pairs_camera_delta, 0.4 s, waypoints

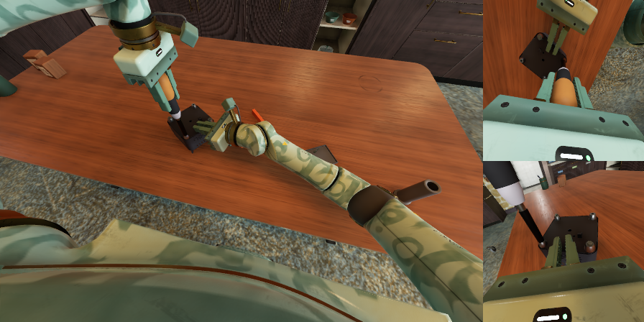R -132 -108 507, -86 -24 46, 45 -78 44, 10. L -170 -145 381, 0 50 87, -24 84 -48, 34. Base. Head 14 60. Camera 481, 0 -50 -87

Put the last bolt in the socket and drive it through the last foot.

R: position x=+1 y=+2 z=+6 rotation rx=-0.6 ry=+0.7 rz=-0.4 grip=+1 | L: position x=+0 y=-5 z=-5 rotation rx=+0.2 ry=+0.2 rz=+0.0 grip=-34
